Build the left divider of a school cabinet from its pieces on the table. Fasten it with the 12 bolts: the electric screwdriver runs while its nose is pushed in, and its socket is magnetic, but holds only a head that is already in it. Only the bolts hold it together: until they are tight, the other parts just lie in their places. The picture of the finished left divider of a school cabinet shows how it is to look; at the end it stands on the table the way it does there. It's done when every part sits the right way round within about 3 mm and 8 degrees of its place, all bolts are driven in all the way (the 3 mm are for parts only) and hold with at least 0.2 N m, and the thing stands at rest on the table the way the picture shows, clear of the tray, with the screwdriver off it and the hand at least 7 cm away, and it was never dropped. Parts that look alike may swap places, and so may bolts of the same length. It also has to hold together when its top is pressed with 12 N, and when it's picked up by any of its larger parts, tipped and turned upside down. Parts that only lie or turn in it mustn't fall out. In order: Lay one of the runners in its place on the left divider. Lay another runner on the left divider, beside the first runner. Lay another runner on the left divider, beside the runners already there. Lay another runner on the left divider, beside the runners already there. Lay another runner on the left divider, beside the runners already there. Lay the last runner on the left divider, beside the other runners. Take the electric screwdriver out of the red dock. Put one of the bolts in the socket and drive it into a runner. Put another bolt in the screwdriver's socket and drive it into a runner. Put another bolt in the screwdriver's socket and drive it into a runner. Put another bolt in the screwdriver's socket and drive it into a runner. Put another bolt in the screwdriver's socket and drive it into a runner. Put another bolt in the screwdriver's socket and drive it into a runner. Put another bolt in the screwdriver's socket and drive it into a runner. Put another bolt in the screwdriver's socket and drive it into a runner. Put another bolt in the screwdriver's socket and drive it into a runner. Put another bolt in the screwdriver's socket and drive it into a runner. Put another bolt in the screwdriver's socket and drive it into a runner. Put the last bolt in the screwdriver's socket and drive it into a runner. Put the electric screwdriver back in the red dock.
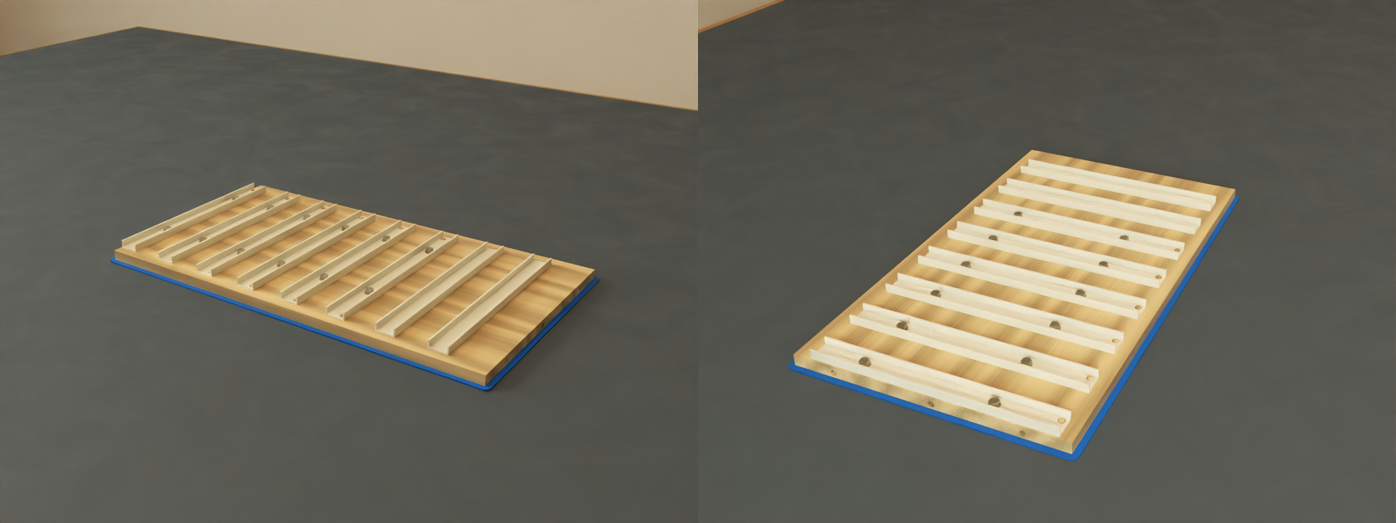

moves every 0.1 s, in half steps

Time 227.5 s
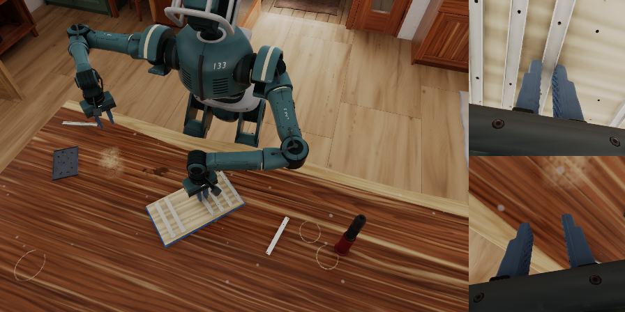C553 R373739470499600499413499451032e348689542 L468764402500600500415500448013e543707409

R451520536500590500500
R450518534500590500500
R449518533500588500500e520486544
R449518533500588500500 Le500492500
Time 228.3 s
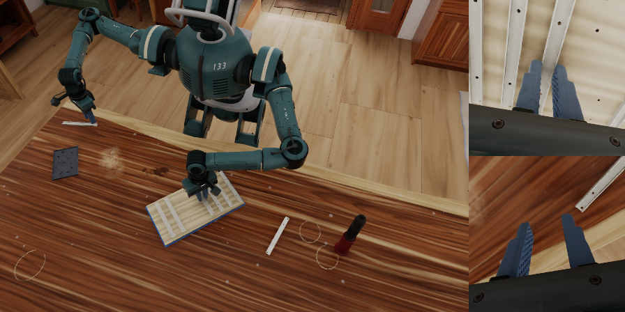C553 R350748485499600500433499575032e356683560 L468764402500600500415500448013e543706409

R451520536500584500500
R450520534500576500500
R450522534500566500500e510498515
R452526534500552500500
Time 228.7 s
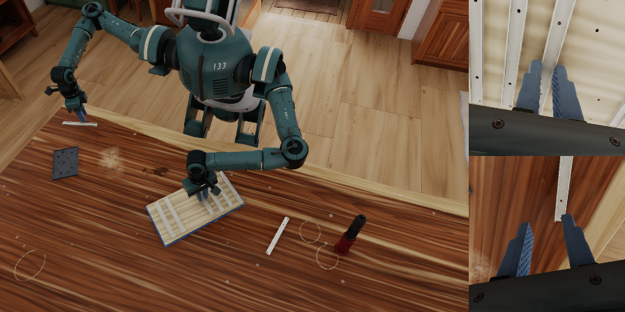C553 R339753493500600500485500599032e359681564 L468764402500600500415500448013e543706409

R456530529501540502500
R463534524501526502500
R473532514500514500500
R486532507
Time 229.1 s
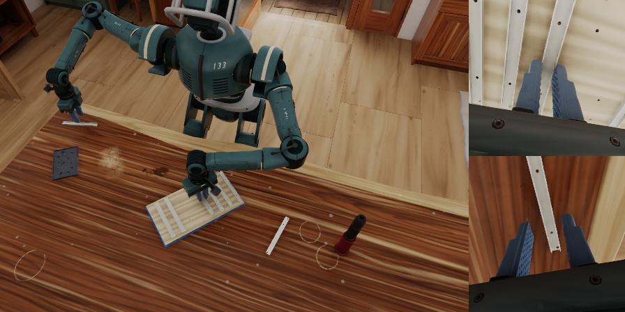C553 R331760498500600500507500600032e359681564 L468764402500600500415500448013e543706409

R495526503
hold
hold
hold
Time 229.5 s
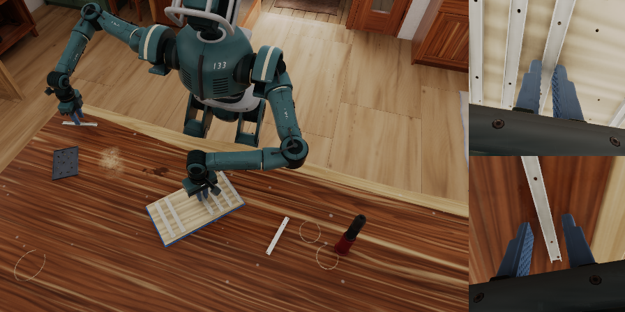C553 R330763499500600501507499600032e358681563 L468764402500600500415500448013e543706409

hold
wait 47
L500504500
L500508500
L500508500
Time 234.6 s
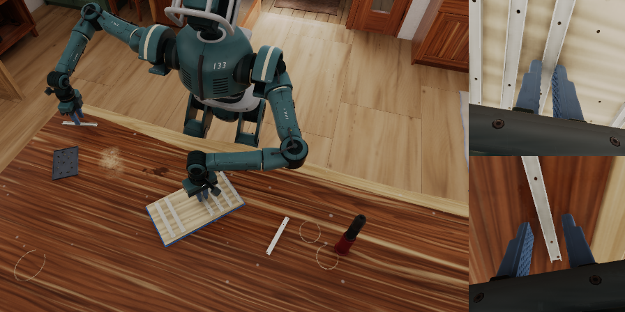C553 R330763499500600501507500600032e358681563 L468765402500600500415500448013e543706409

L499506498
L500506500
L498506501
L500504500
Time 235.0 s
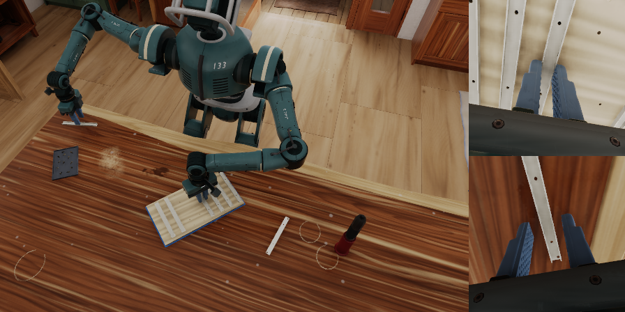C553 R330763499500600500507500600032e358681563 L468766402500600500415500448013e543707409

L500504500
L502506499
L503506501
hold
L500506500
hold
hold
L502506499
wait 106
R499504498
R499516498500502500500
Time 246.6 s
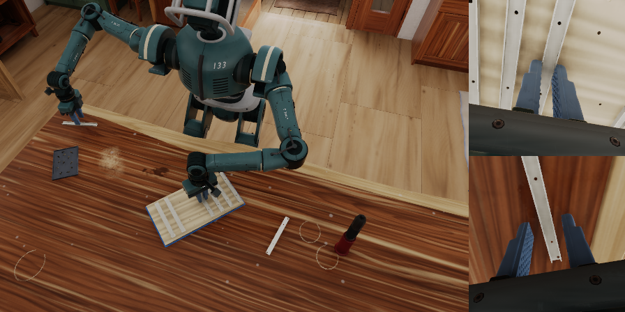C553 R330763499500600500507500600032e358681563 L468766402500600500415500448013e543707409

R499526498
R501526497
R501518497
hold
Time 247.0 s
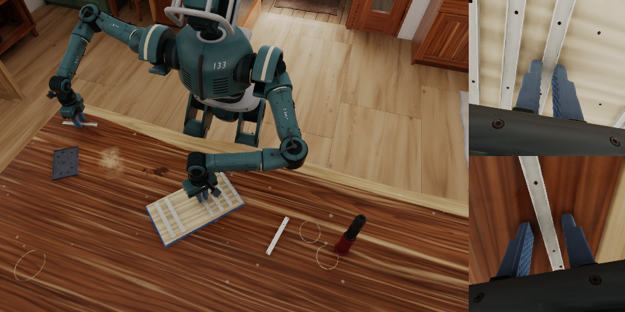C553 R330768498500600501508499600032e357682561 L468766402500600500415500448013e543707409

R500502500
R500500500500500500475
hold
hold
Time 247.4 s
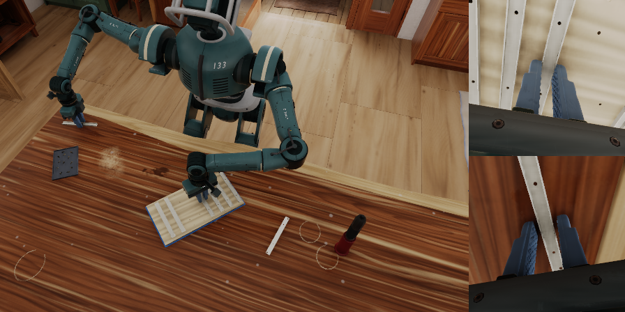C553 R330768498500600500508500600019e357682561 L468766402500600500415500448013e543707409

hold
hold
hold
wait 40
L502506499500500500515
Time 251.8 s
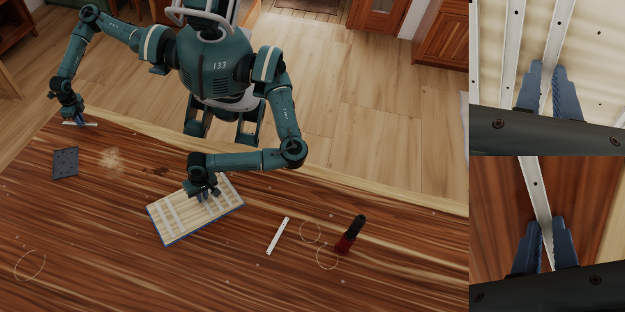C553 R330768498500600500508500600013e357682561 L468766402500600500415500448015e543707409

L502506499500500500512
hold
hold
R500492500 L499492498
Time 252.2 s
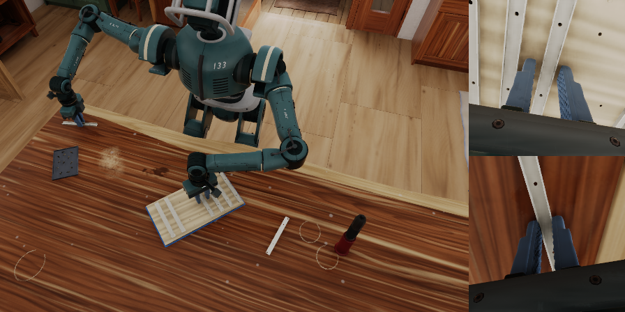C553 R330768498500600501508499600013e357682561 L468766402500600500415500448025e543707409

R499476498 L497472499
R507458492500498500500 L505452493498502501500
R520446483500496500500e508502512 L525440483500506500500
R535448471500490500500 L551446467500514500500
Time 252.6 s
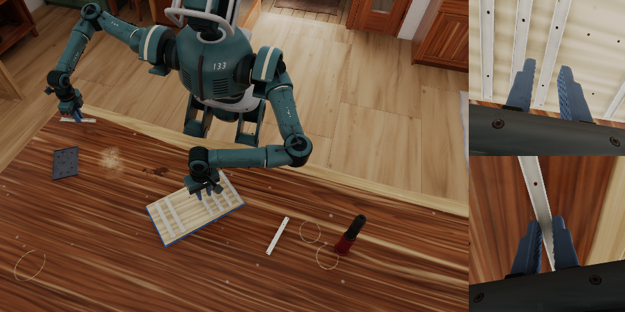C553 R332760496500600500507500600013e358681563 L470758400500600499414499450025e546703408

R549462459500482500500 L574464455500524500500
R555478454500474500500 L583482446500534500504
R557488453500466500500 L583492442500542500500
R558492455500456500500 L583496439500546500500
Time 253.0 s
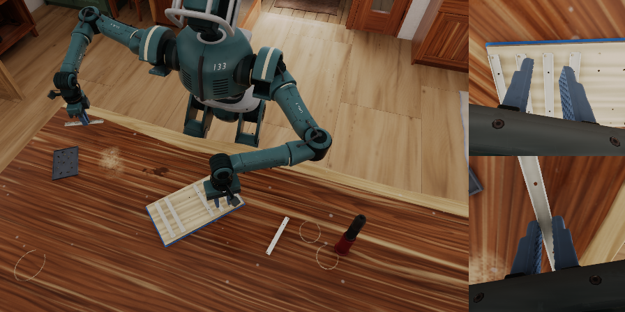C553 R345754486499600500484500599013e356683559 L490752388499600499403499476029e560700412

R559494454500448500500 L585496438499548498500
R561494453500440500500 L585498438499548498503
R559496454500432500500 L581504438500548500500e537488519
R559498456499424498500e479522455 L580508441500548500500
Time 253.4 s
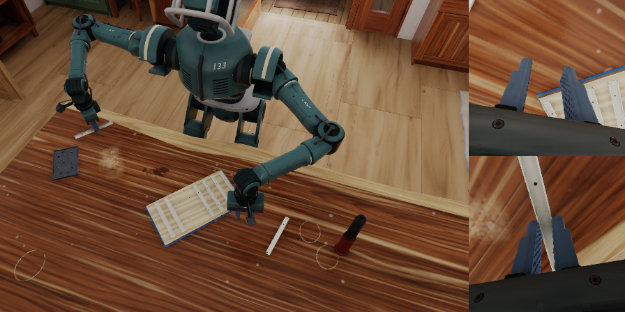C553 R358752475499600500440499580013e351686551 L508752375500600500401500512032e570698417

R560500458499416498500 L582508445500548500500
R560498458500414500500 L581512447499546498500
R560496456500412500500 L577518449497542499500
R559498454500412500500 L564528463500534500500
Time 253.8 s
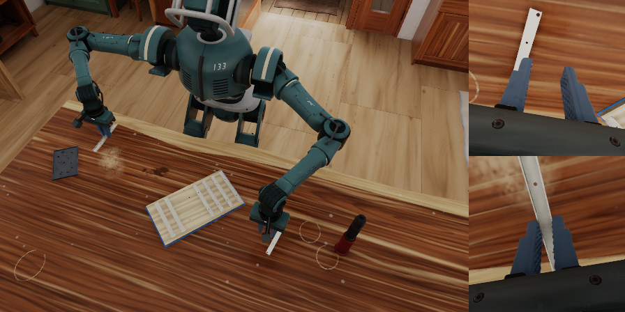C553 R372752466499600500403499525013e347692539 L525756364500600499410500543032e575698420

R559498454500412500500e487520426 L542532476500522500500
R559498454499412498500 L520532487499512498500
R559500452499410498500 L506530495
R557500453500412500500 L500522500
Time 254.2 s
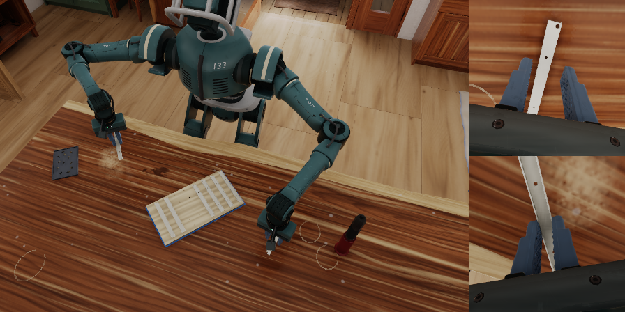C553 R385752455500600499409500459013e345697522 L530762361501600500414501551032e575699421

R559498452498412501500e505516417 L500510500
R559498452498412501500 L500502500
R559498452500412500500
R562500450499412498500
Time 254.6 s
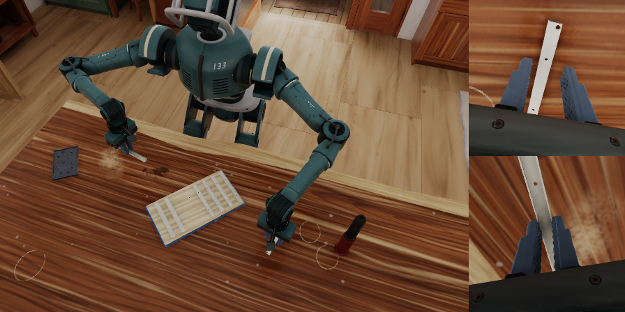C553 R397751446499600499447499416013e347701504 L530763361501600500414501550032e575700421

R565500451499412498500
R563500452500410500500e530504417
R558502455500410500500
R555502454500410500500
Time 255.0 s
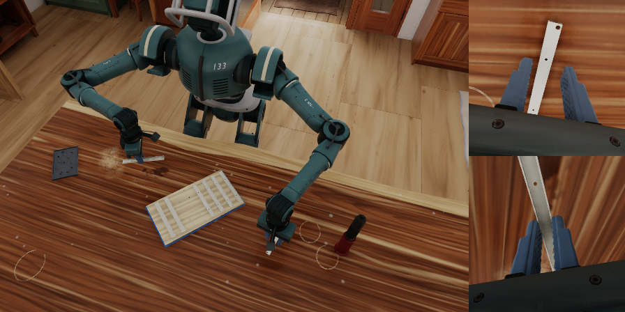C553 R412752435500600500520500402013e354702486 L530763361501600499414501550032e575700421

R557504453500410500500
R558506450499412498500
R560508451499412498500
R560508451498412501500
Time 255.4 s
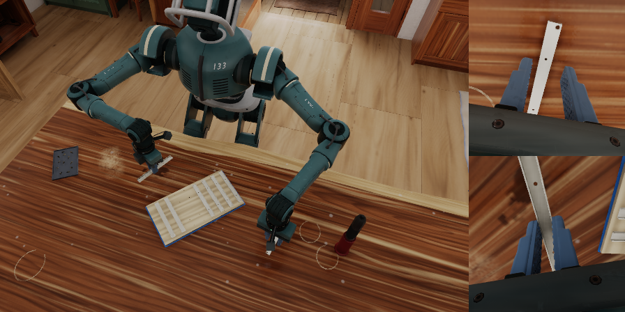C553 R425753425500600500577500436013e363703471 L529763361501600499414501550032e575700421

R560506451498412501500
R559506452499414498500
R559508452499418498500
R559508452498424501500
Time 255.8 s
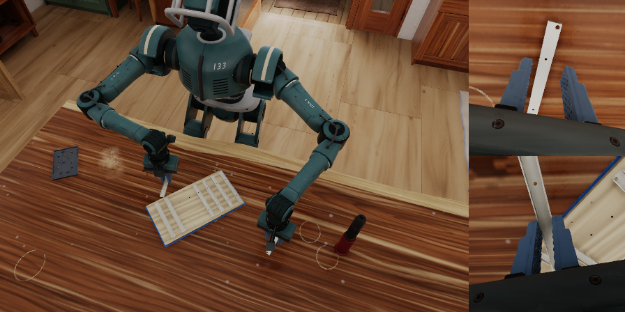C553 R436754416500600500599500487013e375703460 L529763361501600499414501550032e575700421

R559506454498432501500
R559504454499442498500
R558506455499450498500
R559510454500458500500
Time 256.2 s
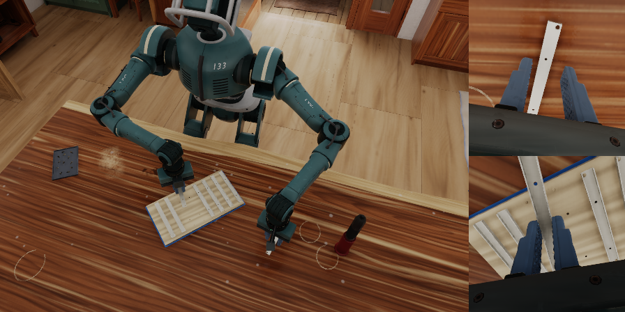C553 R451756404500600500593500536013e389702451 L529763361501600499414501550032e575700421

R561512453498468501500
R552516457498476501500
R538524469497484499500
R524530481499492498500
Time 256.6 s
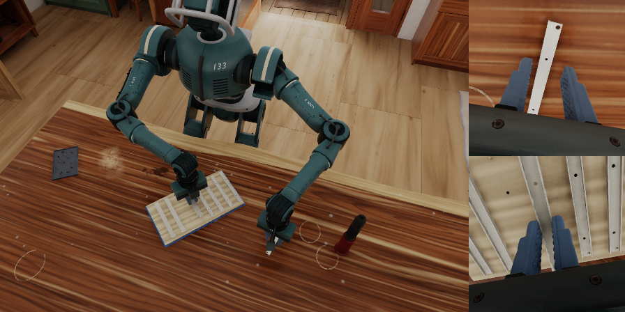C553 R460760397500600500587500550013e404703446 L530763361501600499414501550032e575700421

R511534490
R503526496
hold
R500502500500500500500
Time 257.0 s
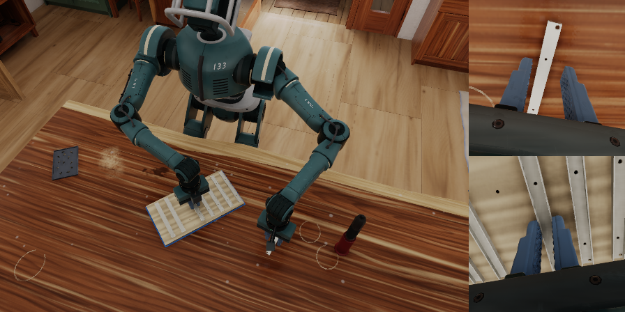C553 R462765396500600500586500551013e406705446 L530763361501600499414501550032e575700421

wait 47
R500502500
R500504500499500498500
R500506500
R498508501
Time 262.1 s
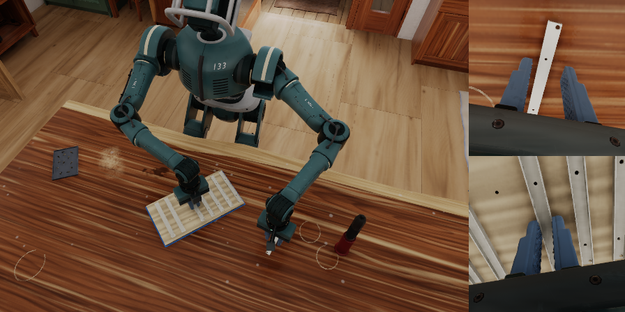C553 R462766396501600500586500551013e406705446 L529763361501600499414501550032e575700421

hold
R499504498
R500504500
R501504502
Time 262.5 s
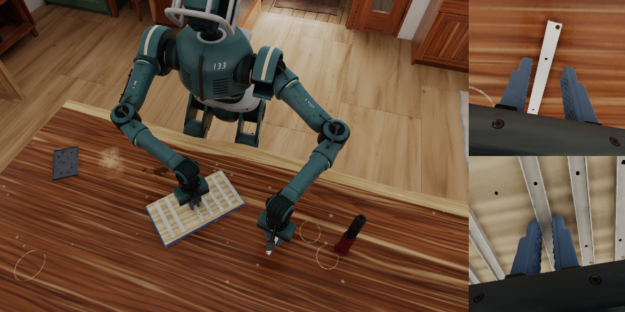C553 R462766396501600500586500551013e406706446 L530763361501600499414501550032e575700421

hold
R500504504
R499504503
hold
hold
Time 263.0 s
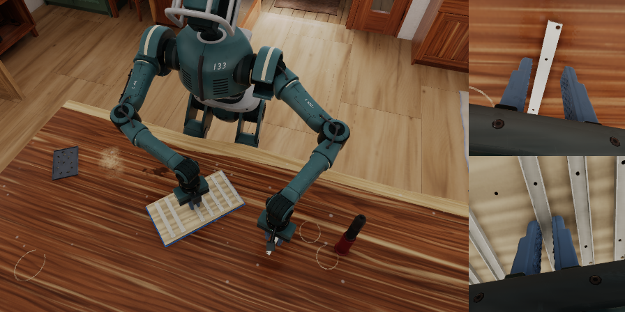C553 R462766396501600499586500551013e406706446 L530763361501600499414501550032e575700421

hold
hold
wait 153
L499512498501500502500
L500526496
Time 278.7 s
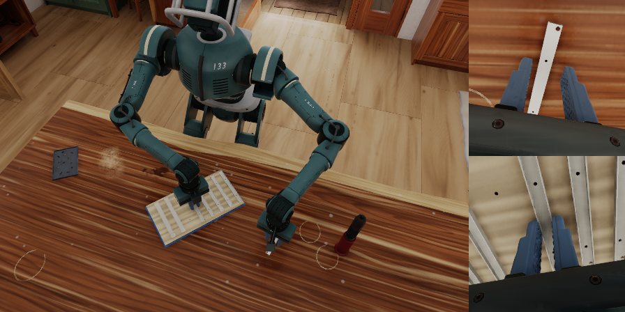C553 R462766396501600499586500551013e406706446 L530765361500600500414500550032e575701421

L500528496
L498520496
L497512499
hold
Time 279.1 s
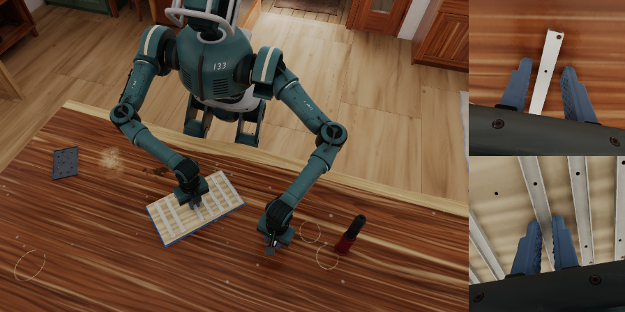C553 R462766396501600499586500551013e406706446 L529768361500600500414500550032e574702420

hold
L500498500500500500475
hold
hold
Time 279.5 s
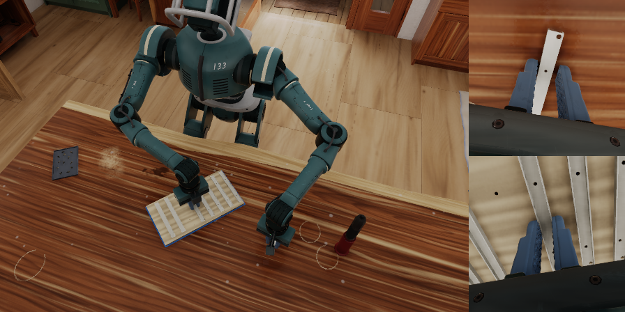C553 R462766396501600499586500551013e406706446 L529768361500600500414500550017e574702420

hold
hold
hold
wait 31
R501504502500500500514
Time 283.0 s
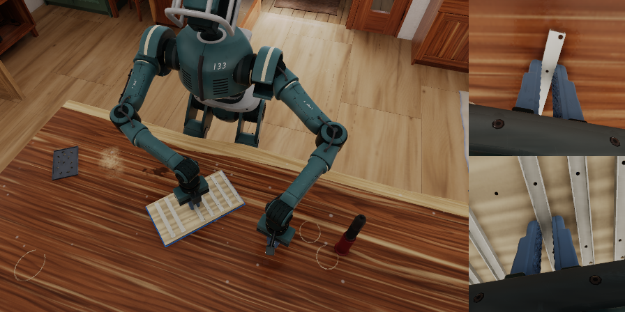C553 R462766396501600499586500551013e406706446 L529768361500600500414500550013e574702420

R501504502500500500511
hold
hold
R500496500 L500498500
R499478503 L502482499
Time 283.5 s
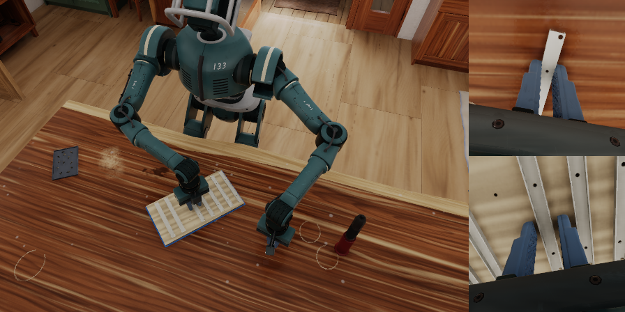C553 R462766396501600499586500551024e406706446 L529768361500600500414500551013e574702420

R499456503499500498503 L499464503
R497434504493502490500 L489446510502496504500
R496420505483504480500 L478438518508488507500
R496414509467506461500 L462438531515476512500e501478497
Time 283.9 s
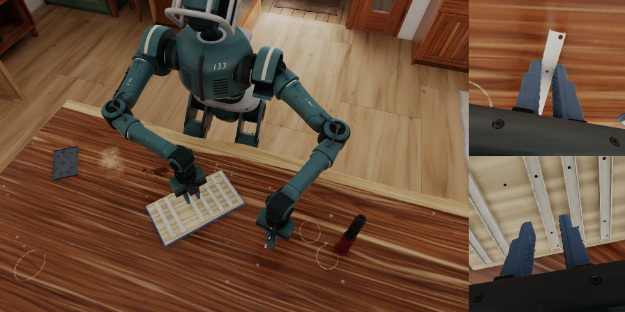C553 R461753397509599493587496550027e398701447 L527757363497600502412496547013e575699420

R497414511456508444503 L447444541523466518500
R491410518449510432500 L438452545532452524500
R488404524446510426504 L434456547543442527500
R488404529446508425500 L435458549553440525500
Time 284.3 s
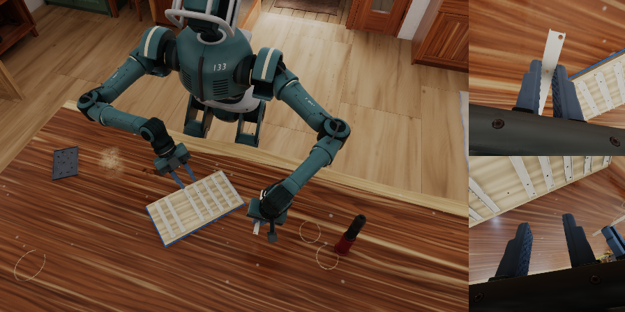C553 R459733401550576458583473550034e371708464 L514746372476595520404474511013e574697419

R486402530446506426500 L434456552558440522500
R483402529449504427500 L430456552561442518500
R483404529453504430500 L428456548566446515500
R489418522463502445500 L432456546572450513500
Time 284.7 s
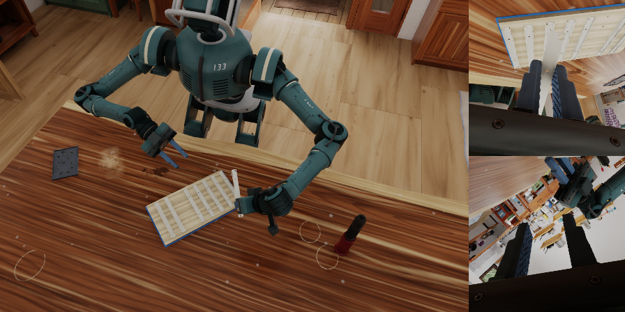C553 R456712408575520437564454561034e359721487 L499737383449574544416469456013e572700419

R496436513475500464500 L433456545576456508500
R507460501488500481500 L437454544579462505500
R512480492 L439452543581468501500
L442452541581474501500
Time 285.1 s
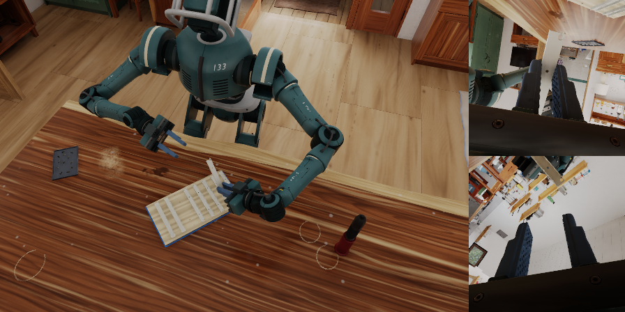C553 R457703409576500436556450566034e360726489 L485727392431541560435503424013e570704418

L443454538579480500500
R500502500 L445454537569488498500e488514499
L448456538555494499500
L453464535540496500500
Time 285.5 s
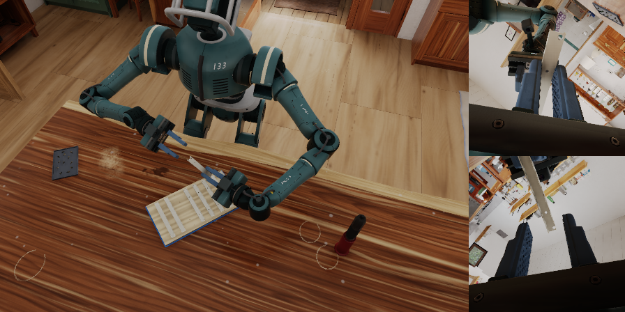C553 R457702408576500435556450566034e361725489 L473717401425508565443542429013e568708418

L460474527524498499500
L471482522511500499500
L478488518503500501500
L488496511
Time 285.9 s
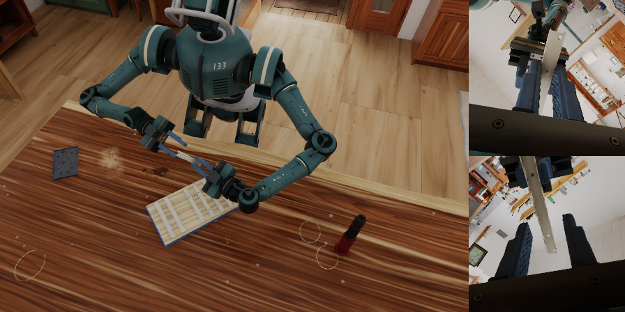C553 R457703408576500435556450566034e361726489 L466713406424501565444550434013e566709417

hold
hold
hold
hold
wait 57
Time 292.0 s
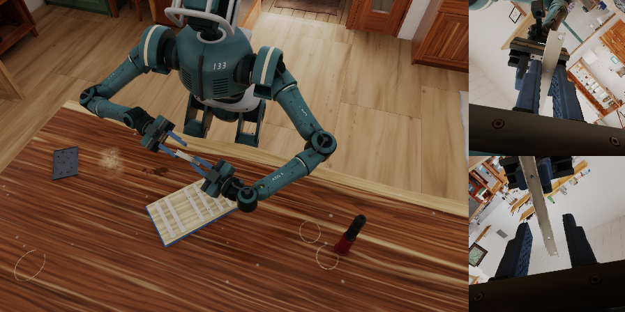C553 R457702408576500435556450566034e361726489 L465713406424501565444550434013e566709417

R506500495
R512502485497502499500
R519504479
R522506477
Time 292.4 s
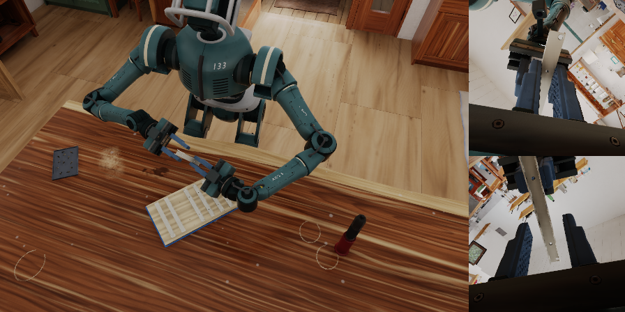C553 R459703406576499435556451566034e364728487 L465713406424501565444550434013e566709417

R519504481500502500500
R512502487
R506500495
hold
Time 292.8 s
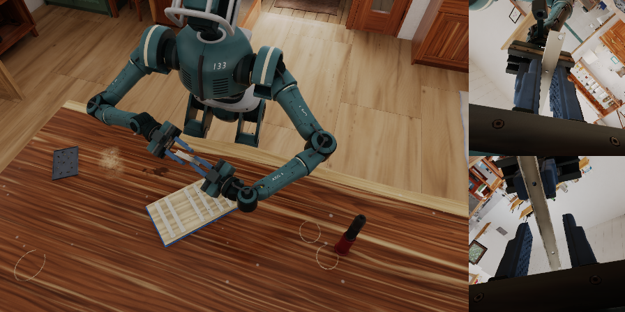C553 R463703403575499434557451566034e367730483 L465713406424501565444550434013e566709417

hold
R498502501500500500473
hold
R500500500
hold
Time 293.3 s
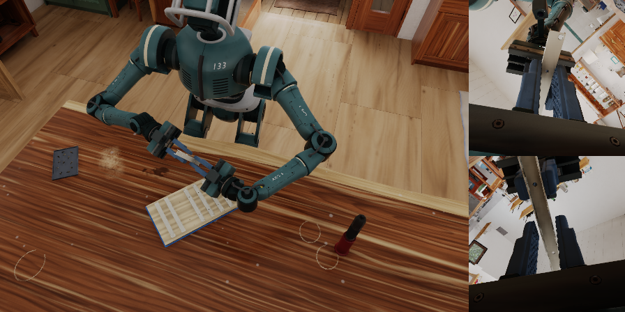C553 R462704403575499434557451566016e367731483 L465713406424501565444550434013e566709417

hold
hold
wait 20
L500500500500500500517
hold
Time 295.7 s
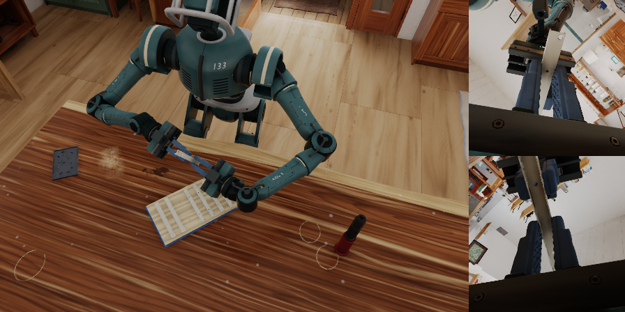C553 R462703403575499434557451566013e367730483 L465713406424501565444550434016e566709417

hold
hold
R496502502 L504500498
R485504510 L512500489
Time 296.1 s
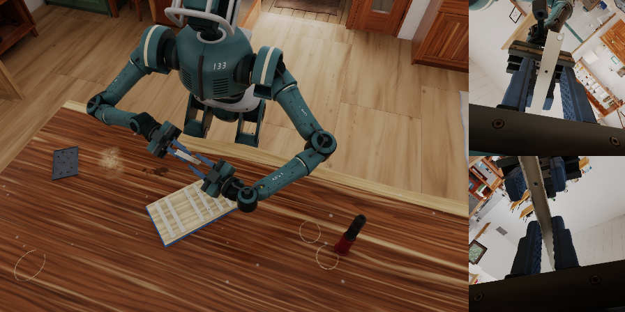C553 R462703403575499434557451566013e367730484 L465713406424501565444550434030e566709417

R478514514501500502500 L529500478499500498500
R478540505504500507500 L549498468495500494500
R482564491511500517500 L567498459488500486500
R490576480524498533500 L578498455477500473500
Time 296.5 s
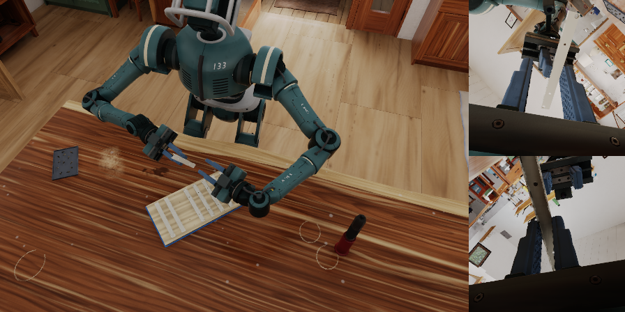C553 R458710404575503434559452565013e362727488 L474713401424505565446550432030e570706418

R496584475534498548500 L585502456467500461504
R497588472542496560500e515446432 L593504462457502452500
R497590472547496566500 L596506464452502446505
R496586475548494568500 L602502461451500444500
